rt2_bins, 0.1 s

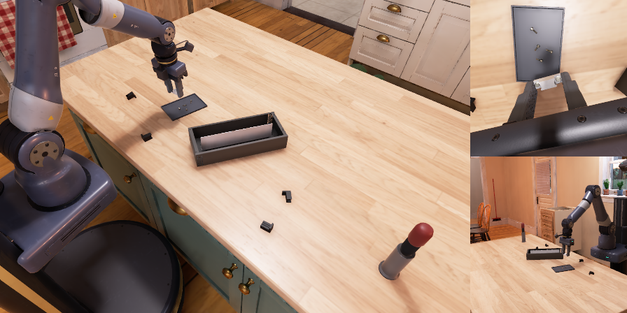R 524 -36 103, 9 -1 -100, -7 -100 0, 38. Base. Camera -132 -682 748, 58 35 -74, 53 -85 0

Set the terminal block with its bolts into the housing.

0 131 110 129 127 127 118 177 128 128 128
